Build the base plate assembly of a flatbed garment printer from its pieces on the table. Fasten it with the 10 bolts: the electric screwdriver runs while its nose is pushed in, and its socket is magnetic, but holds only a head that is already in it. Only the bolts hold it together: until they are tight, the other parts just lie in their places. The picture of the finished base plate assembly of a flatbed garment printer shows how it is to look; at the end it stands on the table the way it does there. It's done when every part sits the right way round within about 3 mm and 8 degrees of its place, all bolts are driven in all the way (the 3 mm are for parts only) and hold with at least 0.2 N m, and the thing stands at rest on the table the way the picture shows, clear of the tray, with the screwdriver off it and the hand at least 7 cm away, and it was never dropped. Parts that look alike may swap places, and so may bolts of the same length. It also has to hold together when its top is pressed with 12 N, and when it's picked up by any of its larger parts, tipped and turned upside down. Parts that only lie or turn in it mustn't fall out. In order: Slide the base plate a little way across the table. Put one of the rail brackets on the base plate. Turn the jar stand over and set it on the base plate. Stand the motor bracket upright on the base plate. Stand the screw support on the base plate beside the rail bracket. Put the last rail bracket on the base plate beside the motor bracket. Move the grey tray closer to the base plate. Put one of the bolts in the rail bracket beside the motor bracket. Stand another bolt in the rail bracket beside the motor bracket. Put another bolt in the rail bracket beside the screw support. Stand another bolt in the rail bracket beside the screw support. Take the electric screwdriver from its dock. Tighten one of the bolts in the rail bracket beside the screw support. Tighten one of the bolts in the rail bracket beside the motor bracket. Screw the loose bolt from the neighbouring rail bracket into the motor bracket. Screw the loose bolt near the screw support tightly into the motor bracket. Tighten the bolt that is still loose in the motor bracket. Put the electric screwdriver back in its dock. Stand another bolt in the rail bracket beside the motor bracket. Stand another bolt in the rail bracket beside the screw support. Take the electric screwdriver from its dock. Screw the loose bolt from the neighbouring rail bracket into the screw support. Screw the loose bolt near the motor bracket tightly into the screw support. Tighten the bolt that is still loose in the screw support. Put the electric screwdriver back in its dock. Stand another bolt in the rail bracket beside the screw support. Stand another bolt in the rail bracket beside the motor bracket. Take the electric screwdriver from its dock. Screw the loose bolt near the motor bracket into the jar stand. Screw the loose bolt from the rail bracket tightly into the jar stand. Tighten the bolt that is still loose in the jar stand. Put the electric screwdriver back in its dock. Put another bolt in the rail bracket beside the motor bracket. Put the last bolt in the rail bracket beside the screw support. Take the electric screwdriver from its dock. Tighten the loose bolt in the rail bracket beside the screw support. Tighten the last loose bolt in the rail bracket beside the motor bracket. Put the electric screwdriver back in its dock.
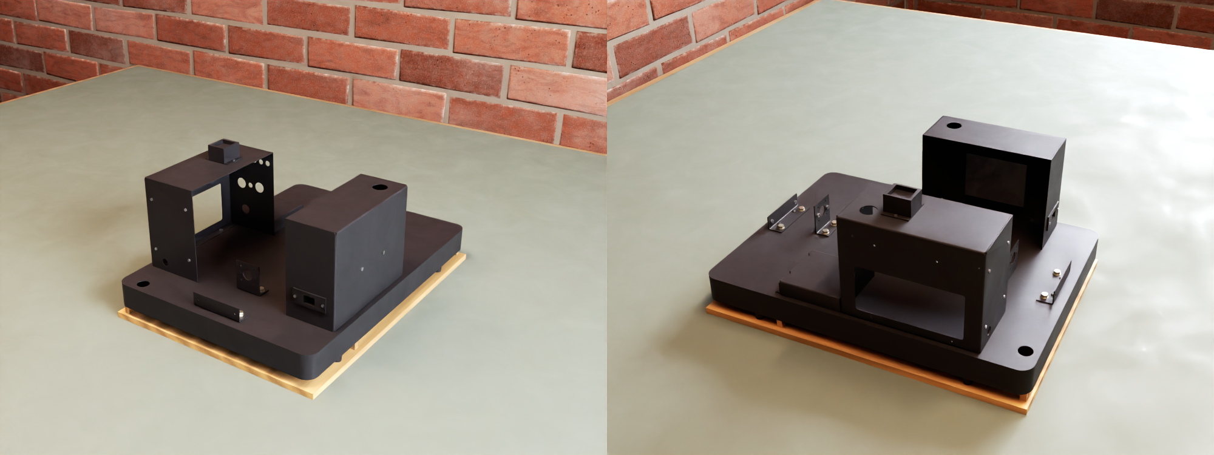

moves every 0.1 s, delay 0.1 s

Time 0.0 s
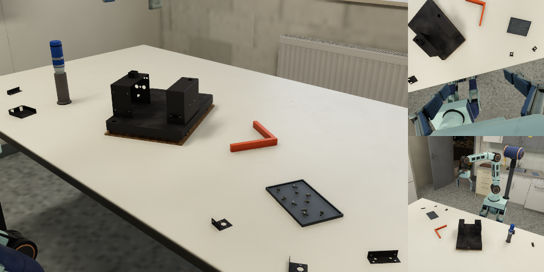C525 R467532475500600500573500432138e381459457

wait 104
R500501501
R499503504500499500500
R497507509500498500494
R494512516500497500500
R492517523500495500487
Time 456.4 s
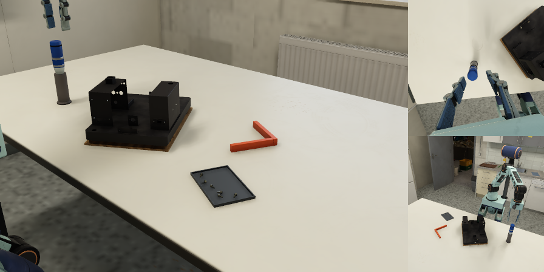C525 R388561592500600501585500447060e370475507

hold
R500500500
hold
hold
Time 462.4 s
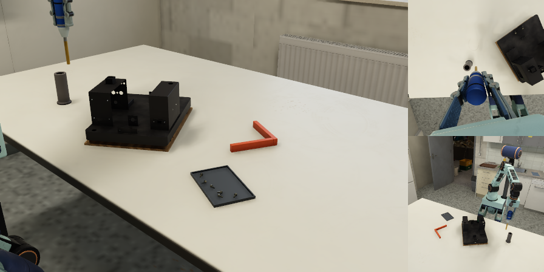C525 R399557584500600501587500450036e375470500

R515496491
R509497495
hold
R501498499
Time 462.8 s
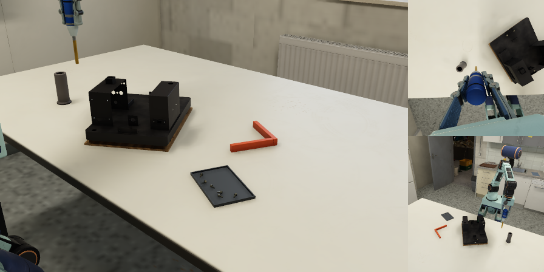C525 R405555580500600500587500450036e376470498

hold
R500499500
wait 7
R501499500500501500500
R506500500500504500500
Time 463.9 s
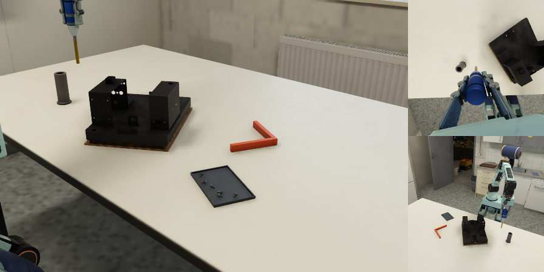C525 R405555580500600500586500449036e376470498

R513502499500507500500
R522505499500513501500
R531508498500518500500e506506510
R540511497500522500500
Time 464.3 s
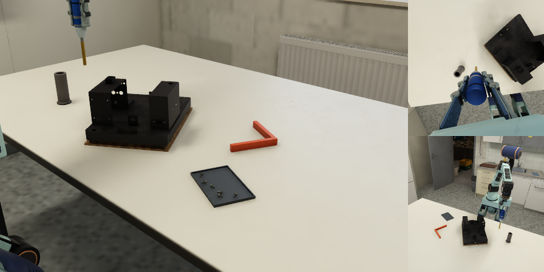C525 R417558580500600500572500431036e378472501

R545512497500526499500
R546512497500527499500
R546512497501528499500
R547513496501528500500
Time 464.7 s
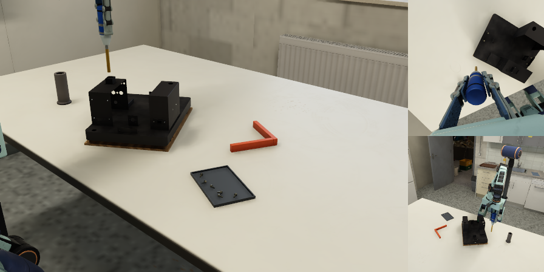C525 R434563579500600500543500410036e385477508

R547513497500528500500
R546513497500527499500
R543512496500525499500
R539509496501523499500
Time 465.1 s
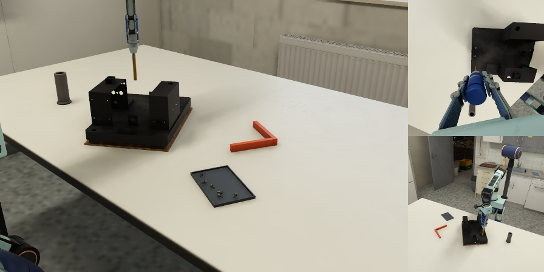C525 R457570577500600500499500400036e395486515

R530507498501518499500
R519504499500512499500
R511502499500507500500
R505500499
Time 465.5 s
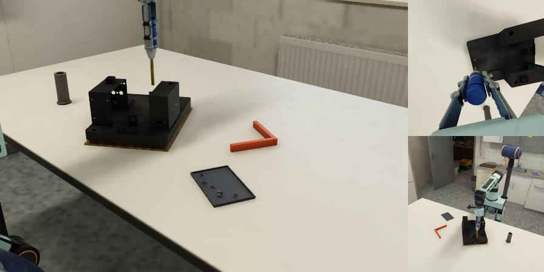C525 R465572576500600500483500402036e401491517

hold
hold
hold
hold
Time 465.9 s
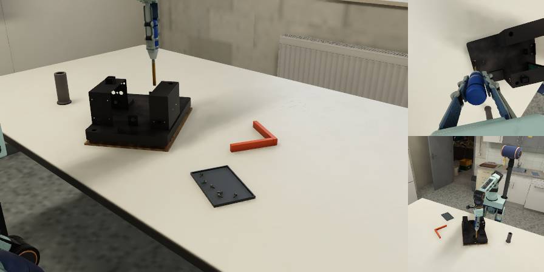C525 R465572576500600500482500402036e401491517

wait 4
R498500500
R495502500
R493507501
R493511501
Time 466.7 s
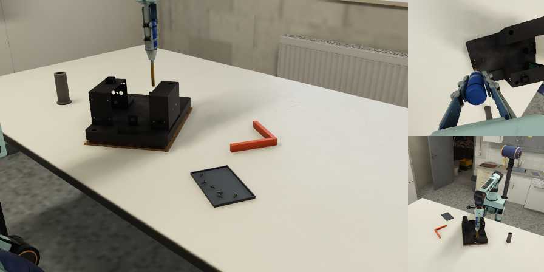C525 R463574577500600500483500402036e400490517

R495513501
R497511501
R498508500
R499504500
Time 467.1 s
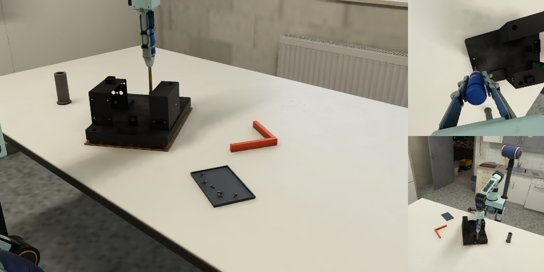C525 R462580577500600500482500402036e399491518

R499500500
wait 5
R500499500
hold
R500500500
hold
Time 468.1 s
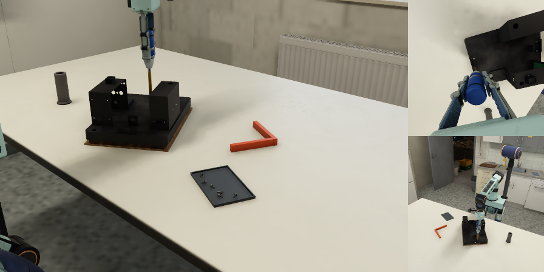C525 R461580577500600500483500402036e399491518

R500499500
hold
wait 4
R500501500e497504502
R500503500
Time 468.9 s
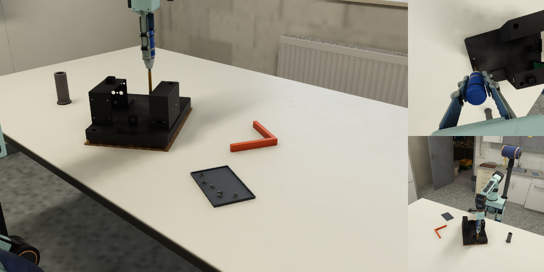C525 R462580577500600500482500402036e399492518

R500502500
hold
hold
hold
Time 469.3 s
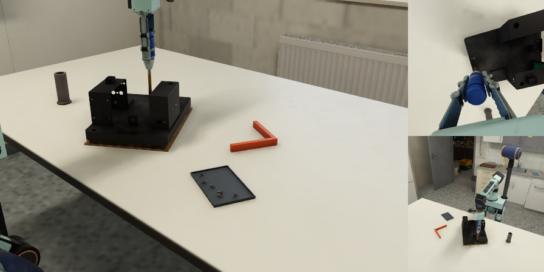C525 R461581577499600500483500402036e399492519

hold
hold
hold
hold
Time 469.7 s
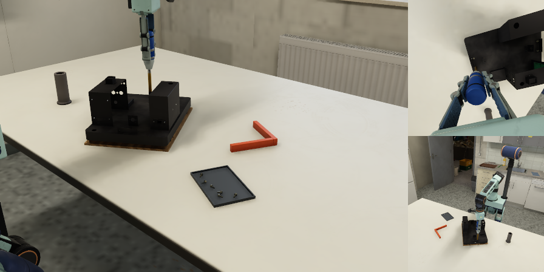C525 R461581577499600500483500402036e399492519

hold
R501500500
hold
hold
